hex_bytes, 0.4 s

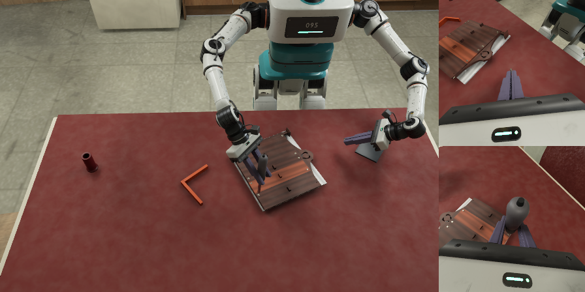R 138 1066 681, 49 76 -42, -65 0 -76, 31. L 508 1163 916, -67 68 31, 42 0 91, 2. Base. Camera 1235, -1 79 61, 100 2 0

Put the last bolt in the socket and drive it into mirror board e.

800800800800800800FF499D68F953B16C2260AF83800800800
